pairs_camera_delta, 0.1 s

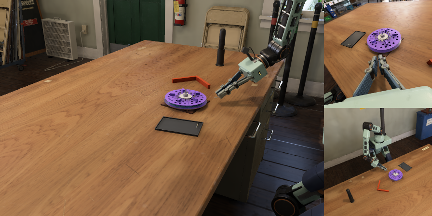R 237 -61 1223, -79 61 3, -31 -44 84, 6. Base. Camera 509, 1 -91 -42

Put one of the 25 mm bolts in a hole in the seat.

position x=-7 y=-31 z=-13 rotation rx=+6.0 ry=-7.9 rz=+0.0 grip=-2 | base forward=+0 left=+0 turn_left=+0.0
